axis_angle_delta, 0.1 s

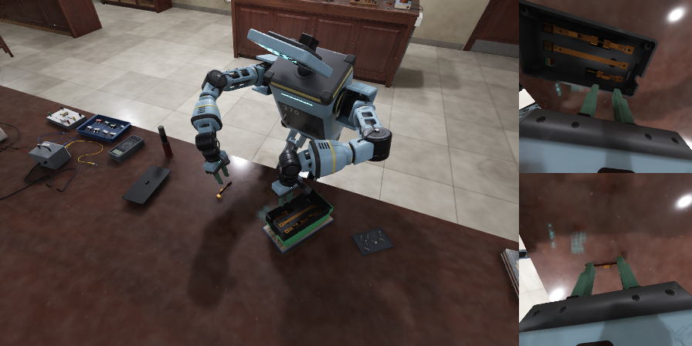R 607 -85 130, -11 23 -97, 98 18 -7, 40. L 575 224 174, 0 0 -100, 95 -30 0, 26. Base. Camera 1165 532 1009, -56 -41 -72, -61 79 1

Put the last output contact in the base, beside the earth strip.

right position: 1.9 -0.6 -3.1; rotation: -0.88 -0.39 -0.26 11.4
left position: 0.0 0.0 0.0
